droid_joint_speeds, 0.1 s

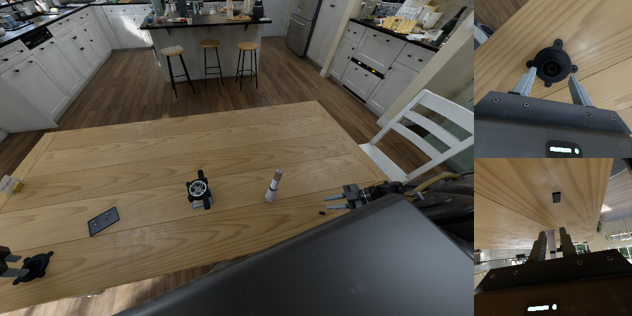R joints 22 93 -97 102 11 31 32, 240 -487 837, 36 64 -68, -90 44 -6, 26. L joints 77 64 -118 57 -52 16 36, 436 677 816, 0 -1 -100, 80 60 0, 64. Torso joints 798. Base. Camera 121 -26 1487, 59 -22 -78, -35 -94 0

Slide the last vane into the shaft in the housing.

[-0.15, -0.22, -0.15, -0.26, 0.31, 0.03, 0.14, 0.76, 0.00, 0.01, 0.00, 0.01, 0.00, -0.01, 0.00, 0.42, 0.000, 0.000, 0.000, 0.00]
